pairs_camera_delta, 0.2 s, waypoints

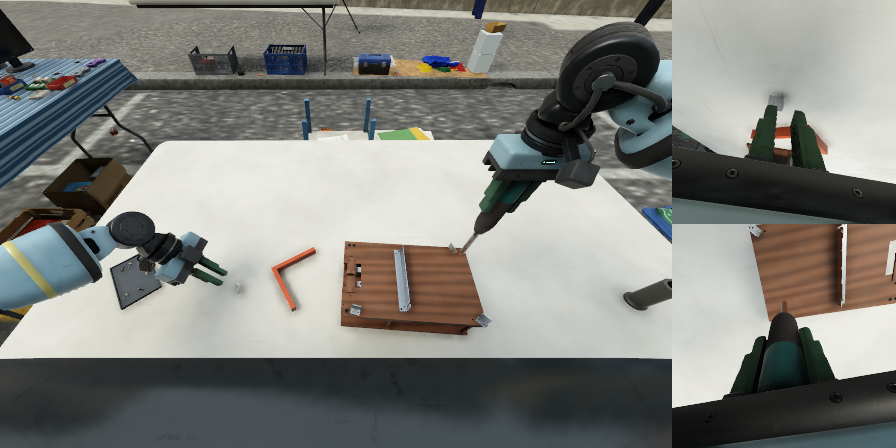R 282 -34 417, 0 63 78, -100 0 0, 32. L -293 133 603, 57 57 59, 14 -78 61, 16. Base. Camera 609, 0 -62 -78

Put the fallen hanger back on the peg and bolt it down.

R: position x=+0 y=-1 z=-1 rotation rx=+0.4 ry=+0.2 rz=+0.2 grip=-32 | L: position x=+3 y=+3 z=-2 rotation rx=-0.3 ry=-3.4 rz=-2.2 | base forward=+0 left=+0 turn_left=+0.0
